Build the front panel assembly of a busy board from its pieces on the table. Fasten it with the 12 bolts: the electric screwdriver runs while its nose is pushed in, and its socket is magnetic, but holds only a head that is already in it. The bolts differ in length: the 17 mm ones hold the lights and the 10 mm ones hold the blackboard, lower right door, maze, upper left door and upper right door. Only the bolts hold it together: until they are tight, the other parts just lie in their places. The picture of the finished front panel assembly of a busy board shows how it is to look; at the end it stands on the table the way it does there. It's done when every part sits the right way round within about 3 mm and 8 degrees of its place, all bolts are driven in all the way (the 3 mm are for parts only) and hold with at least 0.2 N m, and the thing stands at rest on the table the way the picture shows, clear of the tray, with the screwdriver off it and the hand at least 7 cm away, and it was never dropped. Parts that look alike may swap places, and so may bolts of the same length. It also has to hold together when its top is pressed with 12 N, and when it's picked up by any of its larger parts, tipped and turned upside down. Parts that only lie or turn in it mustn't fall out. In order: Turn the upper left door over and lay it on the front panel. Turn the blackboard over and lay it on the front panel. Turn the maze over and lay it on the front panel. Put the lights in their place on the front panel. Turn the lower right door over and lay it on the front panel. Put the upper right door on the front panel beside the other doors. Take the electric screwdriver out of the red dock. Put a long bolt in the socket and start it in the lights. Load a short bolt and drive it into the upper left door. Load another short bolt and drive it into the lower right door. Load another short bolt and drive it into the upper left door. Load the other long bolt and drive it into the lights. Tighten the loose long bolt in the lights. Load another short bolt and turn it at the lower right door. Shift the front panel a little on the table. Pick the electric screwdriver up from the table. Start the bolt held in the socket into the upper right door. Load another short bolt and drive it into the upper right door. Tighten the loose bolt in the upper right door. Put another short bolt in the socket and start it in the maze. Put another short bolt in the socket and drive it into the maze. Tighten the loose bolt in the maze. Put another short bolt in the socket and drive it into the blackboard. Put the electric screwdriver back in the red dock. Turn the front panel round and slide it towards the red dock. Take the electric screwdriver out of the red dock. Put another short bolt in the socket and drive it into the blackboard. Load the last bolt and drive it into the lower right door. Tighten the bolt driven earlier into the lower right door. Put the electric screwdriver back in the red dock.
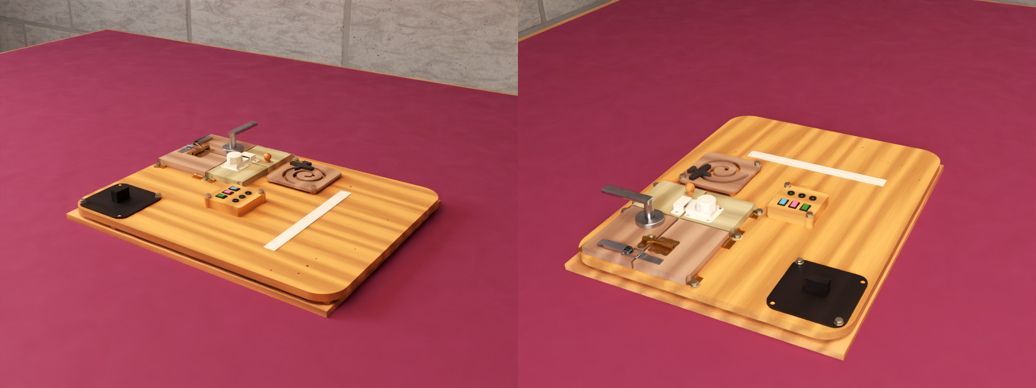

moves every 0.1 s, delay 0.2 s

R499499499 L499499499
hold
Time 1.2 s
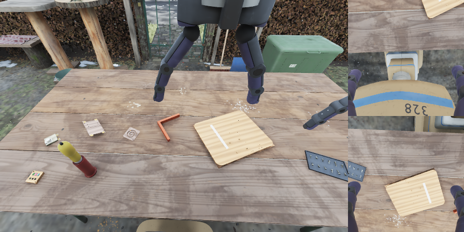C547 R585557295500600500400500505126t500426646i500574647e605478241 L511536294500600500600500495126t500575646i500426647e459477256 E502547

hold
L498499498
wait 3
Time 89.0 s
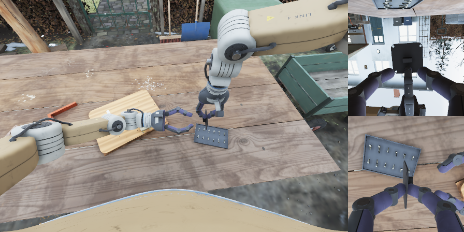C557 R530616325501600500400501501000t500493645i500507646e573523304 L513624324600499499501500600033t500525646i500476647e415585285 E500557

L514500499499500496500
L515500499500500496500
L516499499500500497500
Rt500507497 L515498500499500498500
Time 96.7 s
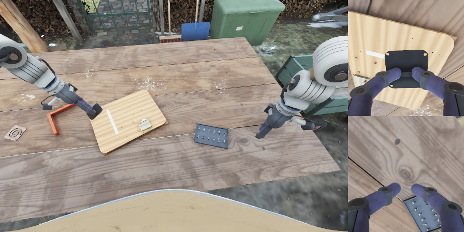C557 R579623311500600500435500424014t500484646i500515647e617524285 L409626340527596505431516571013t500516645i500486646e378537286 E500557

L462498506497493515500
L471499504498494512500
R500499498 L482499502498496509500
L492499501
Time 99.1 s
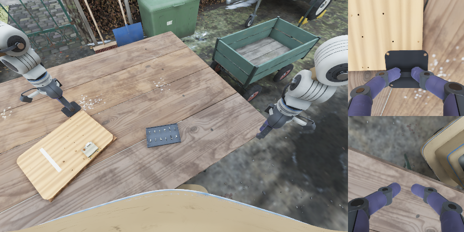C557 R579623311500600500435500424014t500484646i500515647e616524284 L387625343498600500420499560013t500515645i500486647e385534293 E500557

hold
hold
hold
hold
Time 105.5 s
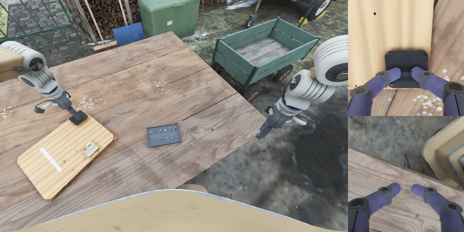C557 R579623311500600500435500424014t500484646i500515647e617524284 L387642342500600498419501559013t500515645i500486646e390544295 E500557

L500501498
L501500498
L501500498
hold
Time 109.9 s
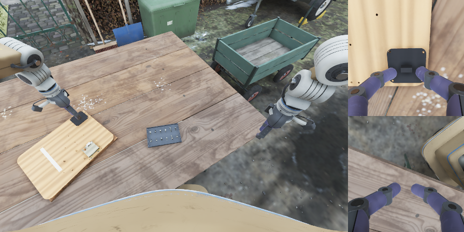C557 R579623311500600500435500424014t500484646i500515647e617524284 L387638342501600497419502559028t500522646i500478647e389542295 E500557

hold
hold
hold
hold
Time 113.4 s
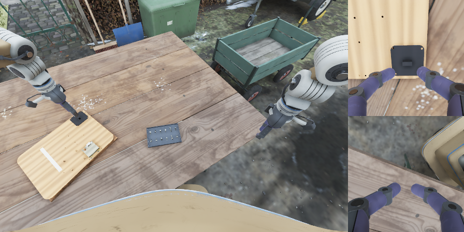C557 R579623311500600500435500424014t500484646i500515647e617524284 L387632341501600497420503559032t500525646i500476647e387539294 E500557

L498494480501496501500t500513500i500486500
L498494479501496500500t500505500i500494500
L497494479501496500500t500515500i500485500
L497495482501497500500t500505500i500495500
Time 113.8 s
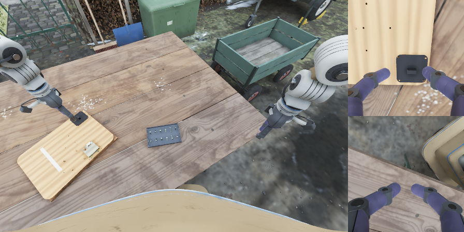C557 R579623311500600500435500424014t500484646i500515647e617524284 L386631335500600499417501556050t500534646i500467647e379537288 E500557

L499496487t500513500i500487500
L500497491500499500500
Li500492499
hold
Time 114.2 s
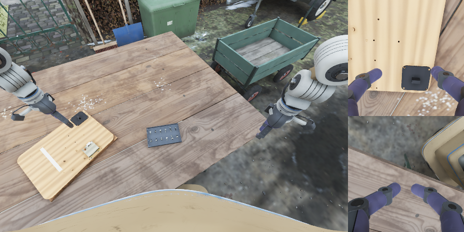C557 R579623311500600500435500424014t500484646i500515647e617524285 L384629328500600500415499552073t500545646i500456647e372536281 E500557

hold
hold
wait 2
B498504503
B494513509
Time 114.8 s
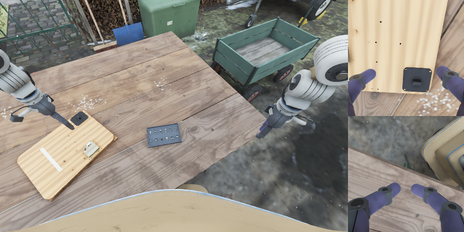C557 R579623311500600500435500424014t500484646i500515647e617524285 L384629327499600500414499552088t500552646i500448646e372536280 E500557

B489524516
L496500497 B484533523
B479542529
B477546532
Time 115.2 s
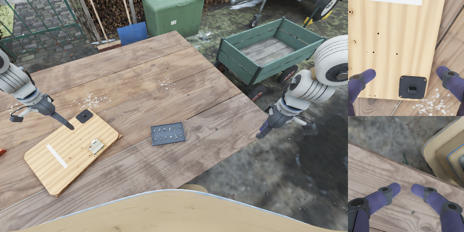C557 R578623310500600500435500424014t500484646i500515647e616524284 L384629327499600500414499552088t500552646i500448646e370536279 E500557

B476548533
B477546532
B480541529
B483534524
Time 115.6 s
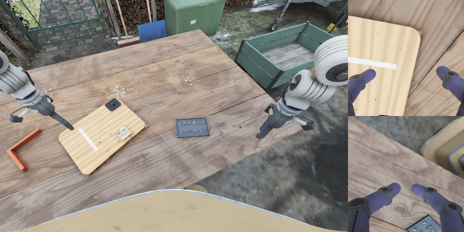C557 R579623311500600500435500424014t500484646i500515647e618524284 L384629327499600500414499552088t500552646i500448646e372536280 E500557

B488524517
B494513509
B497508505
B496515509
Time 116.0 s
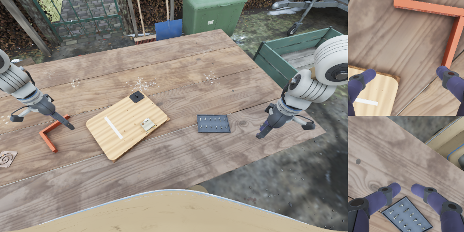C557 R580622311500600500435500424014t500484646i500515647e619524285 L385630327500600500414500552088t500552646i500448646e373536281 E500557

B493527517
B490538525
B488546530
B486551534
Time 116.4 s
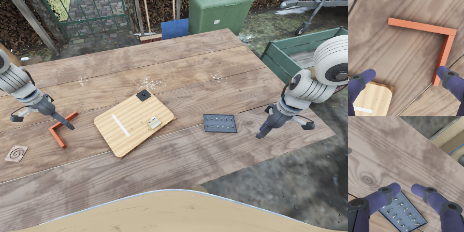C557 R578623311499600500435500424014t500484646i500515647e615524284 L383629327499600500414499552088t500552646i500448646e369536280 E500557

B486551534
B487548532
B488543528
B491534523
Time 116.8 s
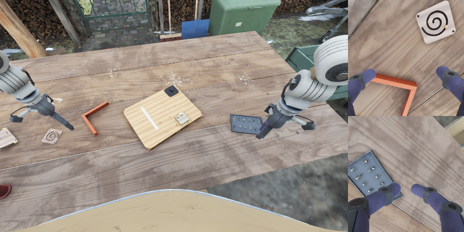C557 R579622311500600500435500424014t500484646i500515647e615524285 L384630327500600500414500552088t500552646i500448646e369536278 E500557

B494522515
hold
hold
hold
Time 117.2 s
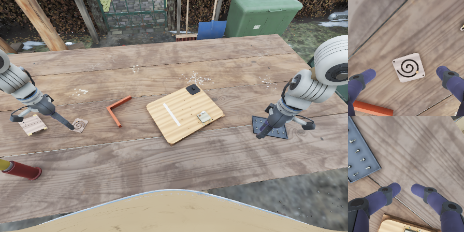C557 R580622311500600500435501424014t500484646i500515647e619524285 L385630327500600500414500552088t500552646i500448646e374536281 E500557

hold
hold
hold
hold
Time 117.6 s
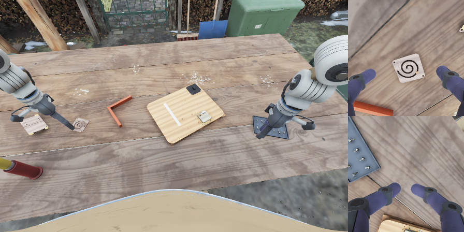C557 R579623311500600500435500424014t500484646i500515647e617524284 L384629327499600500414499552088t500552646i500448646e371536280 E500557

hold
hold
hold
hold
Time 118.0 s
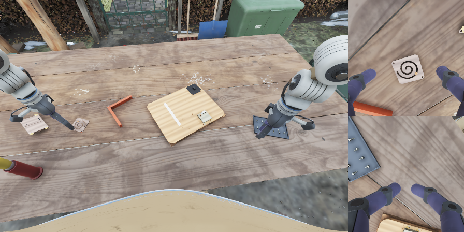C557 R579623311500600500435500424014t500484646i500515647e617524285 L384629327499600500414500552088t500552646i500448646e372536280 E500557

hold
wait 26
L501499500500504500500
L502501501500509500500t500498500i500502500
L503503502500518501500
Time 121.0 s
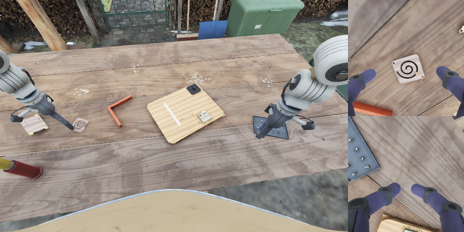C557 R579623311500600500435500424014t500484646i500515647e617524285 L384629327499600500415500552088t500552646i500448646e372536280 E500557

L503504504501527501500t500497500i500503500
L504505506501534501500t500496500i500505501
L505506506501539502500t500490500i500515500
L505506507501540502500t500482499i500526498
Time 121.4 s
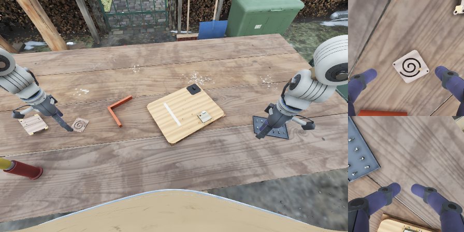C557 R579623311500600500435500424014t500484646i500515647e617524285 L385631329499600501435499576083t500550646i500450646e373536282 E500557

L505507507500540502500t500475496i500535493
L505508506500538502500t500506500i500492500
L504508506500534502500t500505501i500491502e511500510
Re499500501 L503510504500527501500t500516502i500477503
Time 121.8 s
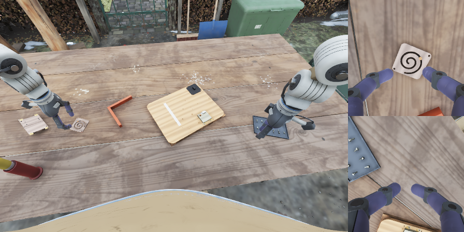C557 R579623311500600500435500424014t500484646i500515647e617524285 L387635333497600502489498599033t500528644i500479644e377536286 E500557

L502511503500518501500t500507500e508507507
Re498498503 L501511502501510501500
L501511498e503513501
L501502500
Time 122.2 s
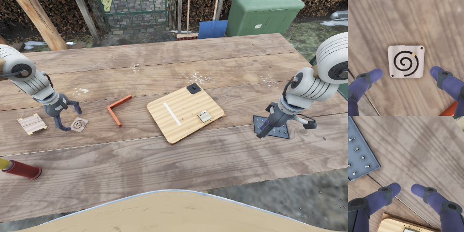C557 R579621311500600501435500424014t500484646i500515647e617523284 L388638335497600503523498597068t500543646i500459647e380536289 E500557

hold
L500499499
hold
hold
hold
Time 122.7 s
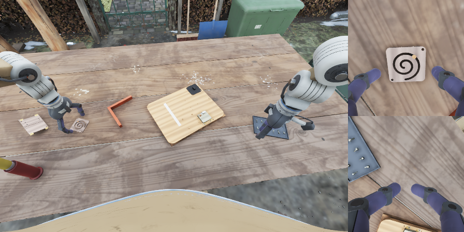C557 R579623311500600500435500424014t500484646i500515647e617524285 L388643335496600503526498597074t500545646i500455647e381540289 E500557

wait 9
L500501500
L500504500
L500506500500500501500
L500506499
L499507498
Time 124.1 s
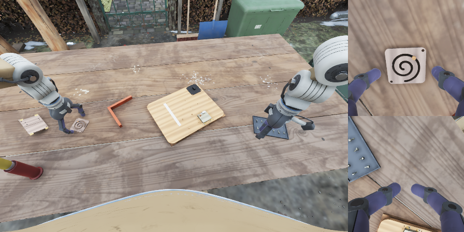C557 R579623311500600500435500424014t500484646i500515647e617524285 L388644335496600503526498597074t500545646i500455647e381541289 E500557

L500506498
hold
L500499499501500500500
L500499499t500498500i500502500
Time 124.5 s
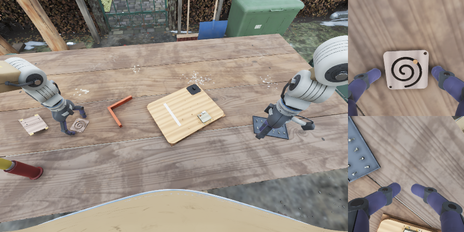C557 R579623311500600500435500424014t500484646i500515647e617524285 L388648335495600503526498597074t500545646i500455647e383543290 E500557

Lt500495500i500505500
hold
Lt500495500i500505500
Lt500495500i500505500
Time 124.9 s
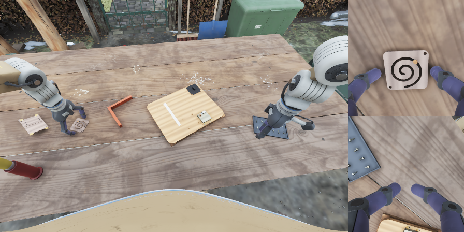C557 R579623311500600500435500424014t500484646i500515647e617524285 L388648335495600504526497597071t500544646i500456647e382544290 E500557

Lt500495500i500505500
Lt500495500i500505500
Lt500495500i500505500
Lt500499500i500505500
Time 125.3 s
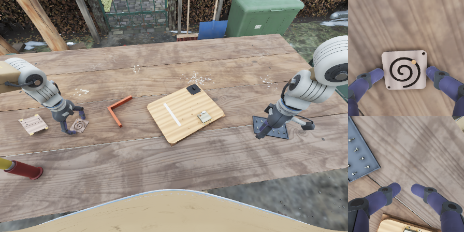C557 R579623311500600500435500424014t500484646i500515647e617524285 L388648335495600504526498597061t500537646i500460647e382544290 E500557

Lt500498500i500503500
Lt500495499i500508499
Lt500494499i500508499
Lt500493499i500509499
Lt500494499i500509499
Lt500494499i500508499
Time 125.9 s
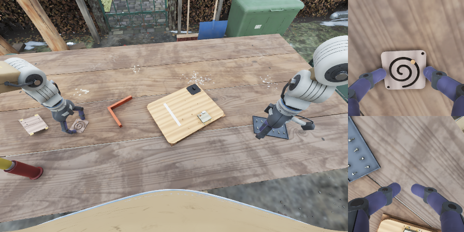C557 R579623311500600500435500424014t500484646i500515647e617524285 L388647335495600504526497597052t500533646i500465646e382543290 E500557

Lt500495499i500509499
Li500510498
Lt500495499i500512498
Lt500494499i500513498
Lt500493499i500514498
Lt500492498i500516497
Lt500491498i500517497
Li500518496
Lt500490497i500520495
Lt500489497i500521495
Lt500488497i500522495
Lt500487496i500524494
Lt500486496i500525493
Lt500485496i500526493
Lt500484495i500528492
Lt500483495i500529492
Li500530491
Lt500482494i500531490
Lt500481493i500532489
Lt500480493i500534489
Lt500479493i500535488
Lt500478492i500536487
Li500537487
Lt500477492i500538486
Lt500476491i500539485
Lt500475490i500541484
Lt500474490i500542483
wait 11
L500500499
L500498499
L500493499
L500484499
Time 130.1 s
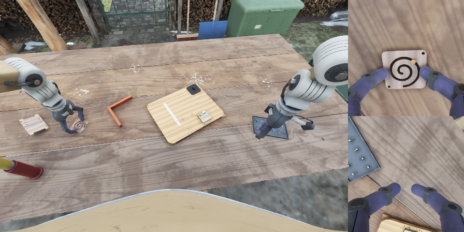C557 R579623311500600500435500424014t500484646i500515647e617524285 L388647335495600504526497597045t500528645i500466646e382543290 E500557

L502475499
L507470497
L515469496
L525474496
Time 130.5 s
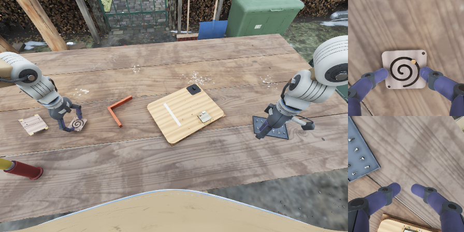C557 R579623311500600500435500424014t500484646i500515647e617524284 L388642335496600504526497597045t500528645i500466646e380540289 E500557

L535481496
L543487495
L546490495
L547490494
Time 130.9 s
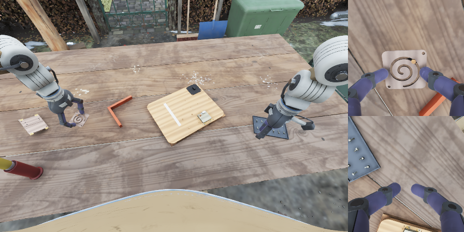C557 R579623311500600500435500424014t500484646i500515647e617524285 L399631334495600505526497597045t500528645i500466646e381534289 E500557

L548490494
L547490494
L546490494e530495517
Re499501501 L547490495e534491517
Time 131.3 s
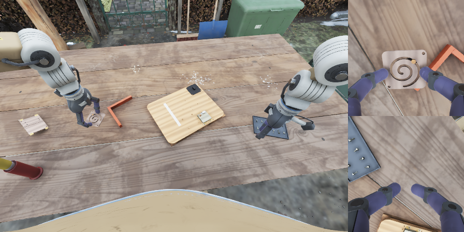C557 R579623311500600500435500424014t500484646i500515647e617524285 L419627332495600504526497597045t500528645i500466646e389533295 E500557

L547491495e537489515
L546492493
L546489495
L541492494e537493508
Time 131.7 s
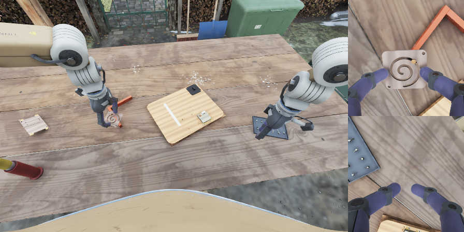C557 R579624311500600500435500424014t500484646i500515647e617525285 L436625330495600504526497597045t500528645i500467646e402530301 E500557

L536492495
L525493496e525492503
L515495497
L506498498
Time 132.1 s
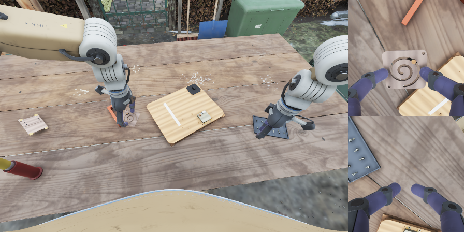C557 R579623311500600500435500424014t500484646i500515647e617524284 L457620327495600504526497597045t500528645i500467646e417526305 E500557

hold
hold
hold
hold
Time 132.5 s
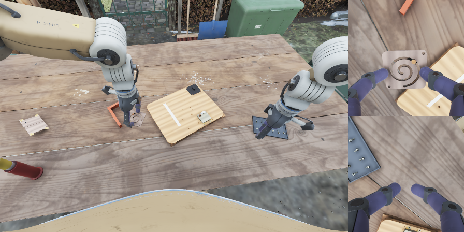C557 R579623311500600500435500424014t500484646i500515647e617525285 L461620327495600504526498597045t500528645i500467646e421525305 E500557

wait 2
B500499503
B500493513
B499484528
B499476543
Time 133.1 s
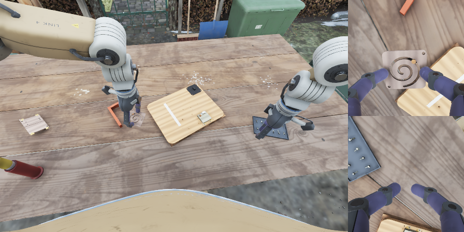C557 R579623311500600500435500424014t500484646i500515647e617525284 L461620327495600504526497597045t500528645i500467646e421525306 E500557

B499469555
B500464565
B500462569
B500462568
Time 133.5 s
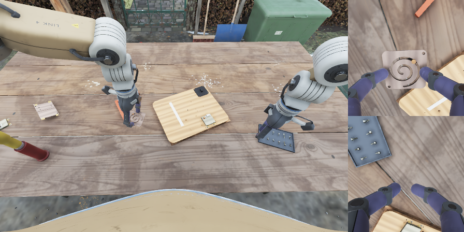C557 R579623311500600500435500424014t500484646i500515647e617525282 L461620327495600504526497597045t500528645i500467646e421525307 E500557

B499466560
B499471552
B499478540
B500487523
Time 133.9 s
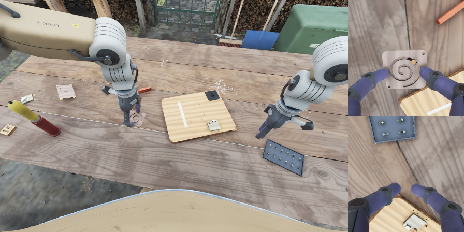C557 R579624311500600500435500424014t500484646i500515647e616525282 L461620327495600504526498597045t500528645i500467646e420525307 E500557

hold
hold
hold
hold
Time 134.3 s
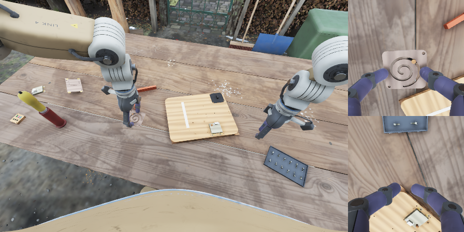C557 R578623311500600500435500424014t500484646i500515647e616524285 L460620327495600504526497597045t500528645i500467646e420525305 E500557

hold
hold
hold
hold
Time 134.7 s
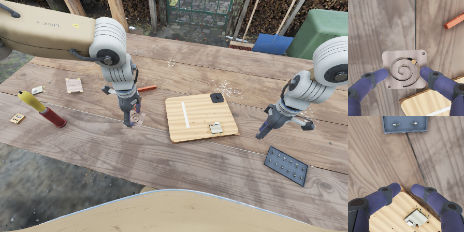C557 R579623311500600500435500424014t500484646i500515647e617525285 L461620327495600504526497597045t500528645i500467646e420525305 E500557

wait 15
Rt500499500i500501500
R498498499500501501500 L500499499500499499500
R497498500499504502500t500498500i500502500 L501499499499496497500
R495498500499507504500 L502498499498493494500
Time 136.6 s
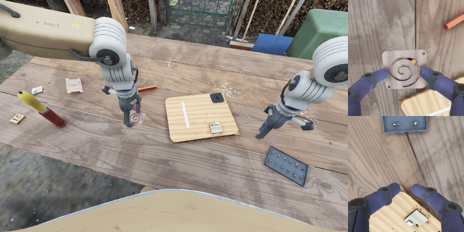C557 R579623311500600500435500424015t500484646i500515647e617525285 L461620327495600504525497597045t500528645i500467646e421525305 E500557

R492498501499510506500i500502500 L504498498497490491500
R490497501498514508500t500499500i500502500 L505498498497487489500
R489497501497515508500t500498500i500502500 L506498498496486489500
R489497501497516509500t500498500i500502500 L506499498495486489500
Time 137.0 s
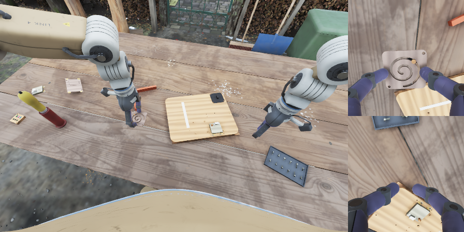C557 R576623311492600499426494433019t500482646i500517647e618525283 L463620327505600500513499599045t500528645i500467646e416527305 E500557

R489497501496515509500 L506499498495487489500
R489497501496515509500t500498500i500503500 L506498498495486488500
R489497502496515509500i500502500 L505498498494486489500
R490497502495515509500t500497500i500503500 L506498498494487489500
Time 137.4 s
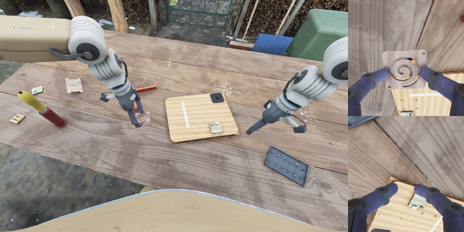C557 R572622313479598497414480452023t500480646i500519647e621528281 L466619326521598496493506600045t500528645i500467646e409531304 E500557

R490498501494515509500t500498500i500501500 L507498498493487489500
R489498501494515509500t500497500i500503500 L507499498492487489500
R489498501494515509500t500499500i500502500 L507499499492487489500
R489497501493515509500t500497500i500503500 L507499498492487489500
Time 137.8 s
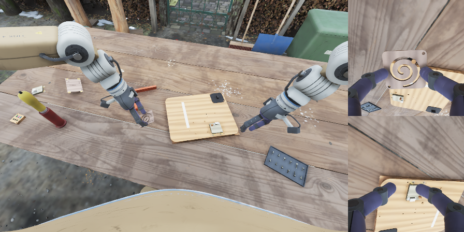C557 R567622314465594496410465475028t500477646i500522647e623531279 L470619326538592492475518595045t500528645i500467646e402536302 E500557

R489497501492514509500t500499500 L507499498492487489500
R489498501492514509500t500497500i500503500 L506499498492488489500
R489498502492514508500t500499500i500501500 L506500498491488489500
R489498502491514508500t500497500i500503500e499505501 L507499497490488489500
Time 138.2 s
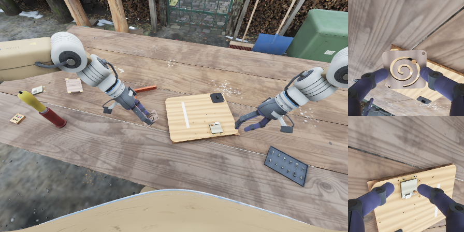C557 R562621315453588494412452499033t500475646i500525647e625535277 L474619326553584490461535585045t500528645i500467646e396542299 E500557

R489498502491513509500t500499500i500501500 L507498498490489489500
R489497502491513509500t500496500i500504500 L506499498489489489500
R489497501490513509500t500499500i500501500 L506499498489489490500
R489498501489513509500t500496500i500504500 L507499498489489489500
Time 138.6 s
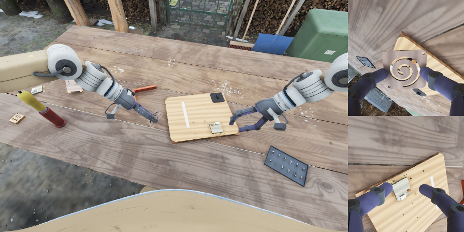C557 R558620316441580494421444523038t500472646i500527647e625537276 L477618325567573489454553572045t500528645i500467646e392549296 E500557

R489498501489512509500t500499500i500501500 L508499498489490489500
R489498502489511509500t500497500i500504500 L507500497488490489500
R489498501489511508500t500499500i500502500 L507500497488491490500
R489498501488511508500t500496500i500504500 L507500498488491490500
